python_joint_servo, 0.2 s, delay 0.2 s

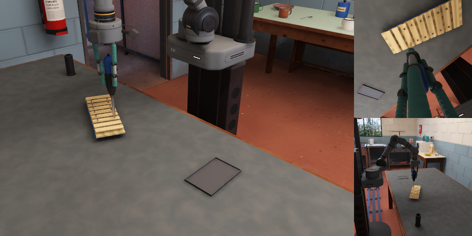R joints -50 63 24 102 -17 63 -26, 510 33 179, 0 0 -100, -9 -100 0, 34. Torso joints 721. Base. Camera 1081 915 612, -62 -61 -49, -71 71 1
arm.servo_j([-0.865, 1.108, 0.425, 1.783, -0.293, 1.092, -0.455])
arm.gripper.move(0.034)
torso.move(0.721)
base.move(0.000, 0.000, 0.000)

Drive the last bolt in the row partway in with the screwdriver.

arm.servo_j([-0.873, 1.118, 0.420, 1.774, -0.298, 1.108, -0.462])
arm.gripper.move(0.020)
torso.move(0.717)
